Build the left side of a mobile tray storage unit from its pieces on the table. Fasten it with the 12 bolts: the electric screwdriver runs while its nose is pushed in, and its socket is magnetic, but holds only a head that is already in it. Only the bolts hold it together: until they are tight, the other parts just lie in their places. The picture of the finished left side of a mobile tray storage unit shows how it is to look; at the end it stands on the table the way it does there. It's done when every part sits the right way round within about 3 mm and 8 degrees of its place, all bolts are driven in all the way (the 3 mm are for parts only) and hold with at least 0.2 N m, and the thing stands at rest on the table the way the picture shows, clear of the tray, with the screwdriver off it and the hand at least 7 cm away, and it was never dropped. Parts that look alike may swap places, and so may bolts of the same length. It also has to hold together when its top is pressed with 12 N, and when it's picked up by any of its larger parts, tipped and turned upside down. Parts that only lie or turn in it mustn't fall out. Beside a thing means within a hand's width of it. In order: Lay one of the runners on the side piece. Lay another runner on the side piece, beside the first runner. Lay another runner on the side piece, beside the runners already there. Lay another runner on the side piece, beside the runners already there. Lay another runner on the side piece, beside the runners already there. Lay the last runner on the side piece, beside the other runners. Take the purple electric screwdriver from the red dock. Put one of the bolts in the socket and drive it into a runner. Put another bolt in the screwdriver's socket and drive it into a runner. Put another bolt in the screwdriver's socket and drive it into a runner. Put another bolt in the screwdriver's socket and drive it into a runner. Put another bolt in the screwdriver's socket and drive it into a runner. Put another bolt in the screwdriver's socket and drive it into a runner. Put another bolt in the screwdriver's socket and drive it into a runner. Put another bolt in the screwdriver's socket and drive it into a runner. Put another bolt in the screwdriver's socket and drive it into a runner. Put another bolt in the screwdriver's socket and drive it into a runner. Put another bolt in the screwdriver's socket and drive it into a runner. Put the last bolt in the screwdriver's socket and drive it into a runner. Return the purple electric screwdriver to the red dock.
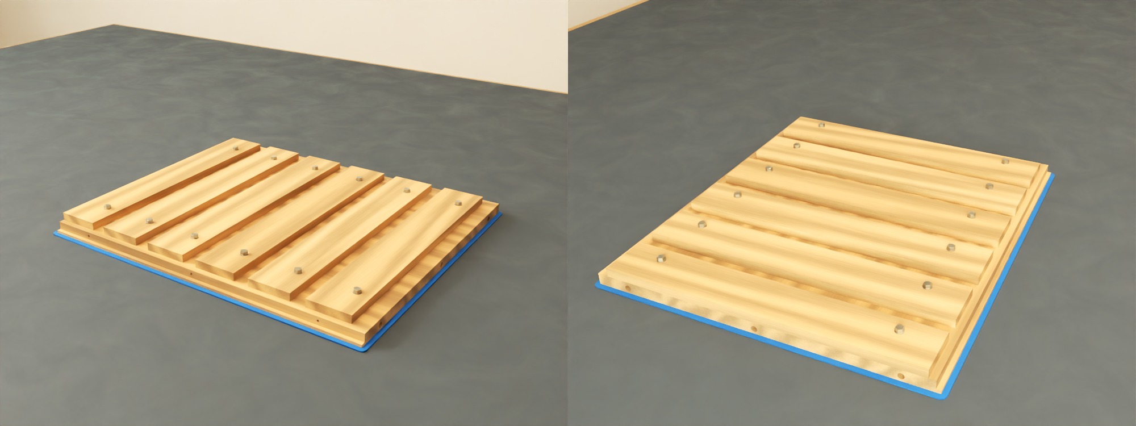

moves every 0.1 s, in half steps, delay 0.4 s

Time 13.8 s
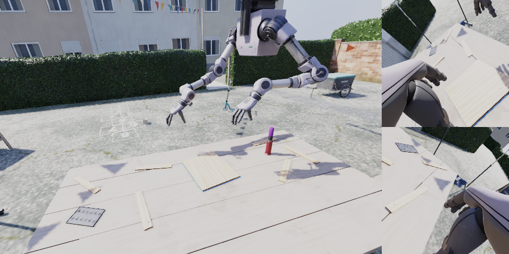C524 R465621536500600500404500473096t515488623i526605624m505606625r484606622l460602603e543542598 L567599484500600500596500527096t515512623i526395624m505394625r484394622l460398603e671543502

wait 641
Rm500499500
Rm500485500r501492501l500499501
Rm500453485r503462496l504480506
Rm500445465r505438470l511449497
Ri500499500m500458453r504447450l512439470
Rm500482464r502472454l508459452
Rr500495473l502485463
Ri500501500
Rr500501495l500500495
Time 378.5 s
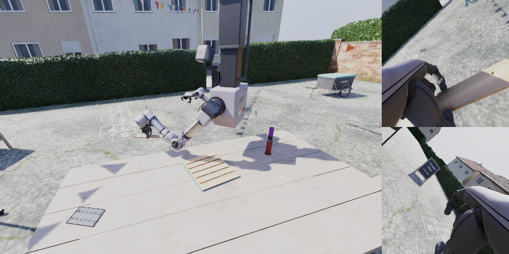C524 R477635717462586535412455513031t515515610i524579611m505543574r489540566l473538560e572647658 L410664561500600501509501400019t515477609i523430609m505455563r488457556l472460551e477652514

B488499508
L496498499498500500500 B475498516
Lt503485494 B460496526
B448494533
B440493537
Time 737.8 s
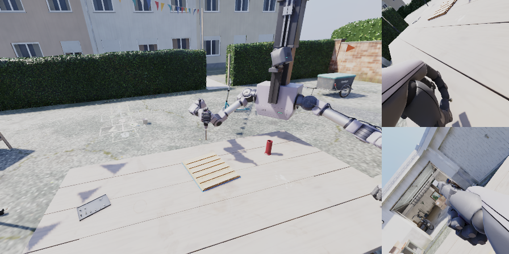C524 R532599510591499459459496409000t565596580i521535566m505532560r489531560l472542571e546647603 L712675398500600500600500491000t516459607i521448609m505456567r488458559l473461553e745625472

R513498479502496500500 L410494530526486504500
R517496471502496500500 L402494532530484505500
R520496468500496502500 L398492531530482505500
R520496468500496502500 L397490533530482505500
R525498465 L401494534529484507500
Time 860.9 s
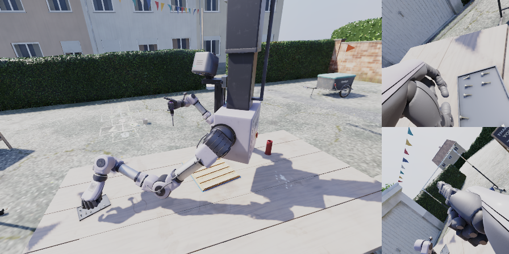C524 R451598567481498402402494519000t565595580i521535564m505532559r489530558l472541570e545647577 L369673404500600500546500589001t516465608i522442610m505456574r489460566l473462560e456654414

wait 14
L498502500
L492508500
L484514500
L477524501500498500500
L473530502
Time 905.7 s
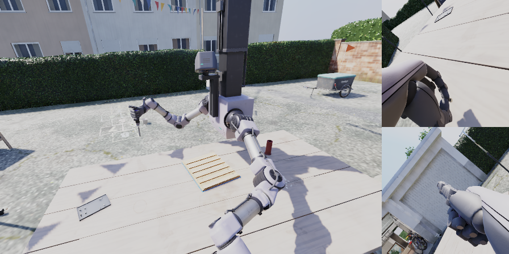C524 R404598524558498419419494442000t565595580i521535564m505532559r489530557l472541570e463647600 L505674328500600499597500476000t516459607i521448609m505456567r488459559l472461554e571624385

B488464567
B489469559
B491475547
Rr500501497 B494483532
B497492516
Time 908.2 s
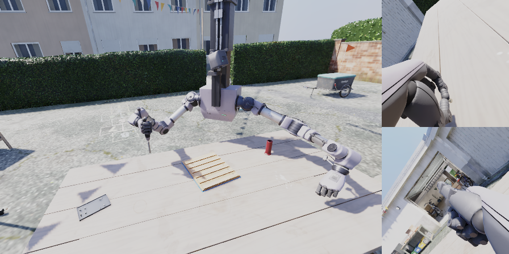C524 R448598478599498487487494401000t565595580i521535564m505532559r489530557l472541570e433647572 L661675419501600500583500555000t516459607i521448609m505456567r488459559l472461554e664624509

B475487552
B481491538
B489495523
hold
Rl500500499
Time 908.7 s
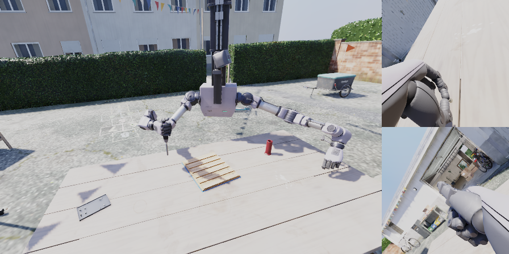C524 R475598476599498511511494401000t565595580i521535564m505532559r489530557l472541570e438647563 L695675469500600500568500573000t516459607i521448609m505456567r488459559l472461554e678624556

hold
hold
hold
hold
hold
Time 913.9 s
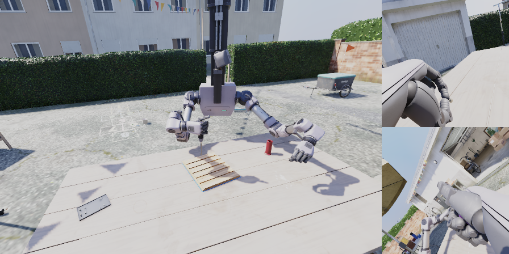C524 R524597477589498545545495411000t565595580i521535564m505532559r489530557l472541570e477651542 L614637435443581486542544579000t516459608i521448609m505456567r488459559l472461554e646643533

R534504502498494501500 L432424494496502517500
R532506504498494500500 L431422497496502517500
R531506501500494500500 L432424502498502518500
R523508499500496502500 L433428506500502518500
R515508499 L434442509502504517500
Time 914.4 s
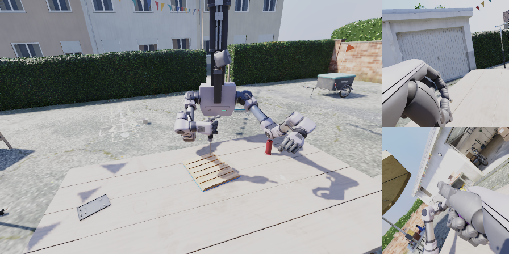C524 R536597477585499552552494415000t565595580i521535564m505532559r489530557l472541570e488650539 L595617432431571484536552577000t516459608i521448609m505456567r488459559l472461554e635642525

R510510500500498502500 L436472509510506517500
R508508500 L437504511519506517500
R506506499 L439540514527508517500
R502506499 L440566516533508516500
R500506500 L442580519537508515500
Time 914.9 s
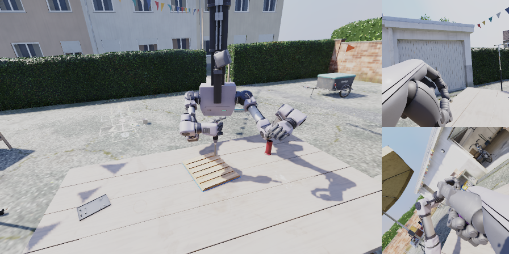C524 R540600477584498555555495416000t565595580i521535564m505532559r489530557l472541570e493650539 L577603435421560490531554579000t516459608i521448609m505456567r488459559l472461554e623640520

R498506500 L439584520539510516500
L439584522541510516500
R500498500 L500500500500500500500
hold
hold
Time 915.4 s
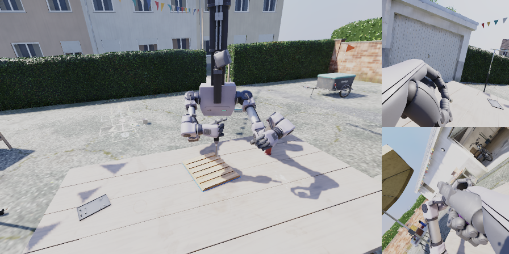C524 R541601477584498555555495416000t565595580i521535564m505532559r489530557l472541570e494650540 L564616439414551509530536588000t516459608i521448609m505456567r488459559l472461554e614648523

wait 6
L498502500
hold
hold
hold
hold
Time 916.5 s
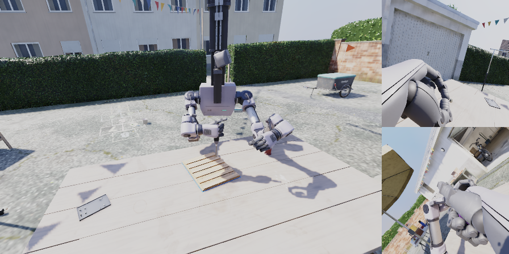C524 R541601477584498555555495416000t565595580i521535564m505532559r489530557l472541570e494650540 L564616439414551508530537588000t516459608i521448609m505456567r488459559l472461554e614648523

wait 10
Lt500497499
hold
hold
hold
hold
hold
hold
hold
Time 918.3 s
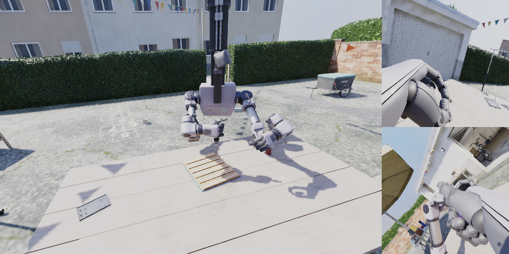C524 R541601477584498555555495416000t565595580i521535564m505532559r489530557l472541570e494650540 L564616439414551508530537588000t515458607i521448609m505456567r488459559l472461554e614648523

hold
hold
hold
Lt501498499
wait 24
Lt502498499
hold
hold
hold
hold
hold
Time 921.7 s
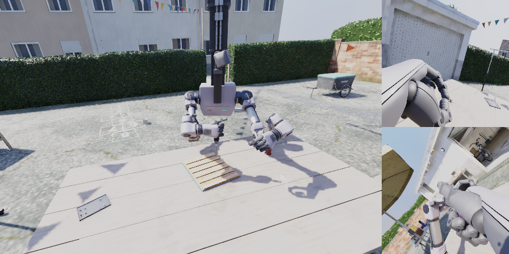C524 R541601477584498555555495416000t565595580i521535564m505532559r489530557l472541570e494650540 L564616439414551508530537588000t516459608i521448609m505456567r488459559l472461554e614648523

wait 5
Lt501497499
hold
hold
hold
Li500504497
hold
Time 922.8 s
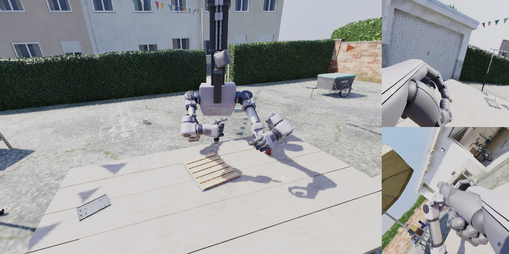C524 R541601477584498555555495416000t565595580i521535564m505532559r489530557l472541570e494650540 L564616439414551508530537588000t516459608i521448609m505456567r488459559l472461554e614648523

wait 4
R498496500 L498498500
R498486500e500486500 L498488500e500486500
R498470500e500470500 L498472500e500470500
R500454498e500454502 L500456498e500454502
R500448498e500446502 L500448498e500446502
R500438500e500436502 L500438500e500436502
R500434500e500430502 L500434500e500430502
R500436500e501428506 L500436500e501428506
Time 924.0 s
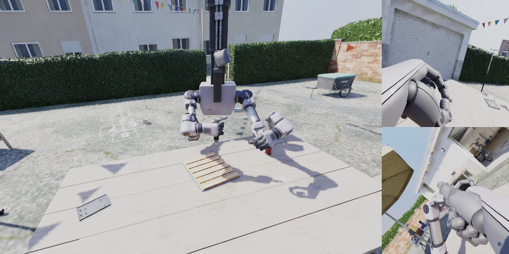C524 R541597477584498555555495416000t565595580i521535564m505532559r489530557l472541570e494645540 L564612439414551509530537588000t516458608i521448609m505456567r488459559l472461554e614643523

R500438500e502426509 L500438500e502426509
R500444500e502428511 L500446500e502430511
R500456500e501438513 L500458500e501438513
R500470500e501450515 L500472500e501452515
R500486500e501468513 L500488500e501468513
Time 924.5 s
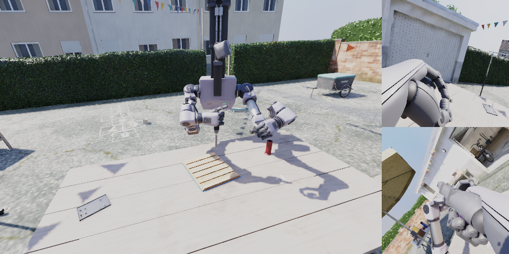C524 R541579477584499555555495416000t565595580i521535564m505532559r489530557l472541570e494630538 L564594439414551509530536588000t516458608i521448609m505456567r488459559l472461554e614628522

hold
hold
hold
hold
hold
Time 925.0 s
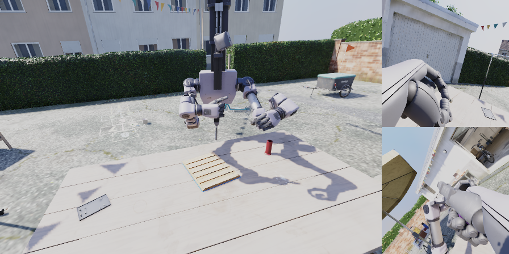C524 R541572477584498555555495416000t565595580i521535564m505532559r489530557l472541570e494621540 L564587439414551509530536588000t516458608i521448609m505456567r488459559l472461554e614619523

hold
hold
hold
hold
hold
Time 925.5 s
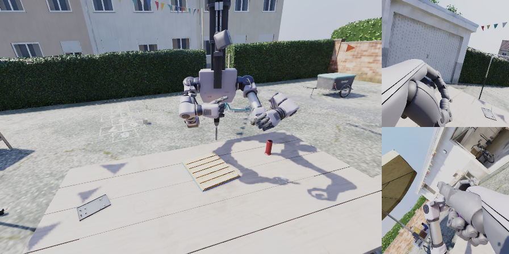C524 R541572477584498555555495416000t565595580i521535564m505532559r489530557l472541570e494621540 L564587439414551509530536588000t516458608i521448609m505456567r488459559l472461554e614619523

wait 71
R500502500 L498502501502500500500
R500508500 L493514502506500501500
R498512500 L485530503511502505500
R498516500 L474550504521504507500
R498520500 L466568506527504509500
R500530500 L457588508534504512500
R500538502 L454600513536504513500
R498542500 L450604521538504513500
R499544498 L450602527538504513500
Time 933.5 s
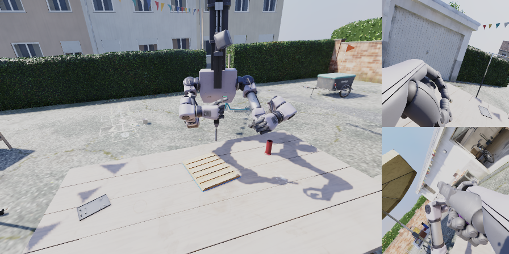C524 R541576477584498555555495416000t565595580i521535564m505532559r489530557l472541570e494623541 L559597440412545517531525592000t516458608i521448609m505456567r488459559l472461554e611623526

R499546498 L452600529538506511500
R500546498 L453598534538506511500
R500546500 L452594536536504511500
R500544500 L451596541534502510500
R500538502 L452592546534504510500
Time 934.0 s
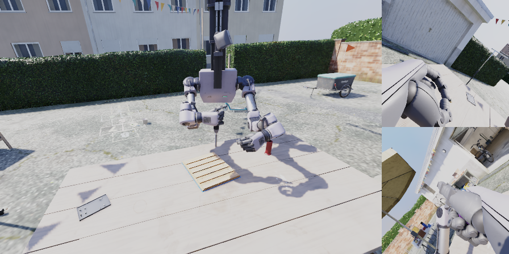C524 R541587477584498555555495416000t565595580i521535564m505532559r489530557l472541570e494627544 L546622447409526533533497594000t516458608i521448609m505456567r488459559l472461554e603631533

R500528502498498501500 L453590548535504509500
R500524500 L458582547533504508500
R500520498 L460574544529502507500
R500516498 L466558537523502506500
R500508500 L475536527517502504500
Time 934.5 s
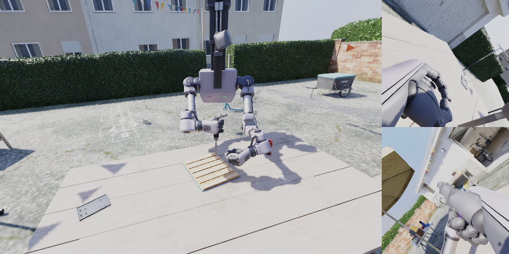C524 R541597477584498555555495416000t565595580i521535564m505532559r489530557l472541570e494630547 L535644457409507541538473588000t516458608i521448609m505456567r488459559l472461554e595638542

R500504498 L486516515510502502500
R500502498 L494504509504500501500
R500502500500500500500
hold
hold
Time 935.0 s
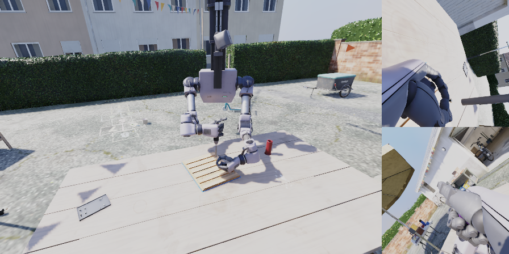C524 R541601477583499556555494417000t565595580i521535564m505532559r489530557l472541570e494630548 L527658467410492543542456580000t516458608i521448609m505456567r488459559l472461554e591641548

hold
hold
hold
hold
hold
hold
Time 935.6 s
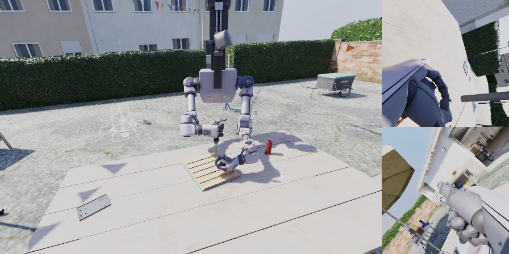C524 R541601477583498556555494417000t565595580i521535564m505532559r489530557l472541570e494631548 L526658468410492543542456580000t516458608i521448609m505456567r488459559l472461554e591642548

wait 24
Lt500497499i500503499
L500498500
hold
L500498498502498500500
L499496498
L498496500
L498496500500498500500
hold
L500498500502498500500
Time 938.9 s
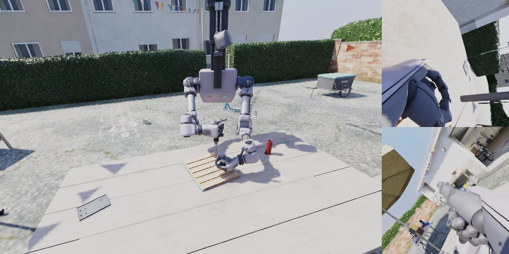C524 R541601477583498556555494417000t565595580i521535564m505532559r489530557l472541570e494631548 L526658468410492542541455580000t515458608i521448609m505456567r488459559l472461554e591642549

L500498500502498500500
L500496500
L500496500500498502500
L500498498
hold
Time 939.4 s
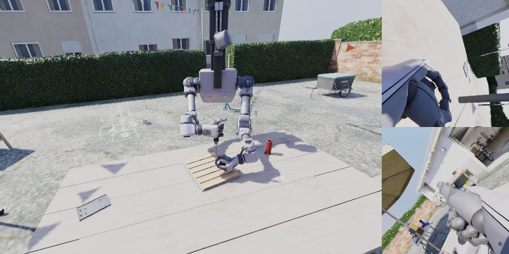C524 R541601477583498556555494417000t565595580i521535564m505532559r489530557l472541570e494631548 L526657468409491541540455580000t515458608i521448609m505456567r488459559l472461554e590642550

hold
hold
hold
hold
hold
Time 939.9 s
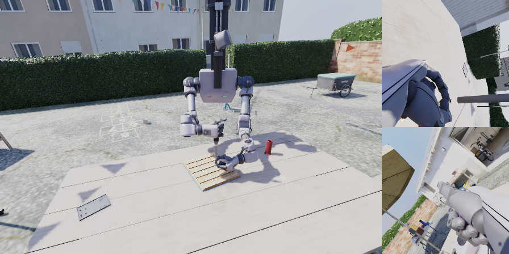C524 R541601477583498556555494417000t565595580i521535564m505532559r489530557l472541570e494631548 L526657467409490540539455580000t515458608i521448609m505456567r488459559l472461554e590643550

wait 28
L500496500506498499500
L500492500510496500500
L500490500508496500500
L500490500
L500490500
L500494500
L500496500
L500496500
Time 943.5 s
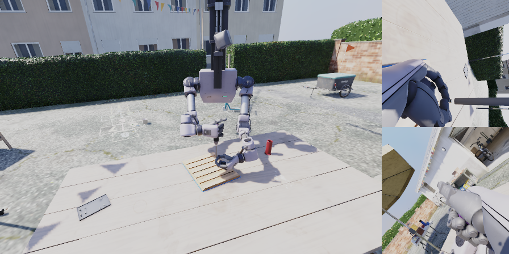C524 R541601477583498556555494417000t565595580i521535564m505532559r489530557l472541570e494631548 L526654467408489537538451579000t515458608i521448609m505456567r488459559l472461554e590643551

L500496500
hold
L500498500
hold
hold
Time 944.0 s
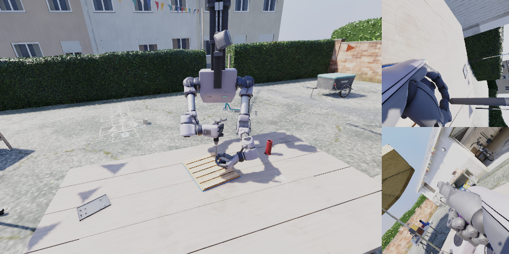C524 R541601477583498556555494417000t565595580i521535564m505532559r489530557l472541570e494631548 L526653468408489537538451579000t515458608i521448609m505456567r488459559l472461554e590643552

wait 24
Lt502497498
hold
hold
hold
hold
hold
hold
hold
hold
hold
hold
hold
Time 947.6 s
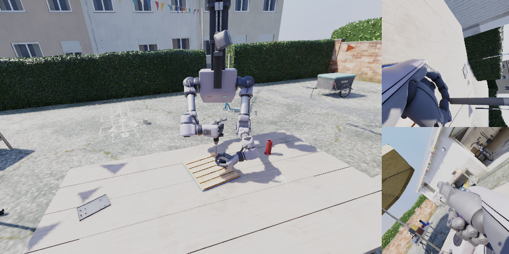C524 R541601477583498556555495417000t565595580i521535564m505532559r489530557l472541570e494631548 L526653468408489537538451579000t515458608i521449609m505456567r488459559l472461554e590643552

hold
Lt501499499i500501499
Lt499500500i500501500
Lt500501500i500499500
Lt500501500
Lt500502500i500498500
Lt500502500i500498500
Lt500505500i500494500m500500502r500501502l500501502
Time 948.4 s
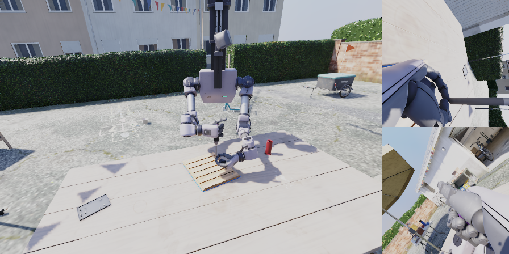C524 R541601477583498556555495417000t565595580i521535564m505532559r489530557l472541570e494631548 L526653468408489537538451579000t515459608i521448609m505456567r488459559l472461554e590643552

Lt501506500i501494500m500501505r500501504l500501504
Lm500501505r500501505l500501504
Lm500500505r500500504l500501503
Lr500500503l500501502
Lm500500502
L502500499l500500501
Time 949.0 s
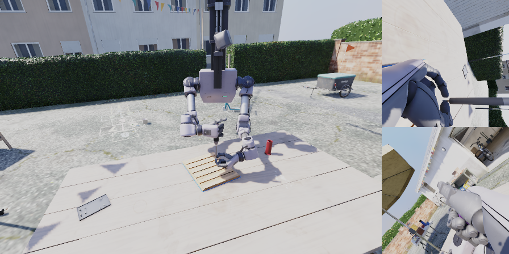C524 R541601477583498556555494417000t565595580i521535564m505532559r489530557l472541570e494631548 L526653468408489537538451579002t515466608i522441609m505457572r489460564l473462557e590643552

L506502499
L512502501
L516504502498502500500
R494504499500502500500 L513506499493502496500
R484512496500506500500 L505510495485504494500
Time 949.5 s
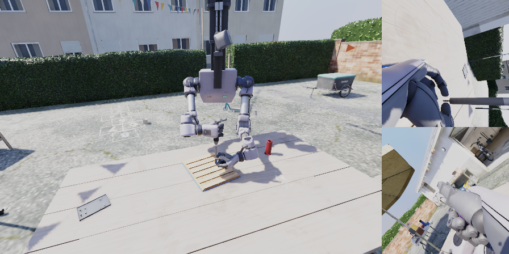C524 R540601477583498556555494417000t565595580i521535564m505532559r489530557l472541570e494631548 L527653467408489537538451579003t515466608i522441609m505457574r489460566l473463559e590643552

R465524493500510502500 L494514490476506490500
R442536492500516502500 L483520484468508486500
R424546490500520500500 L469522476459508484500
R412558489500524500500 L457524473453510480500
R418562488500524500500 L451524472449510479500
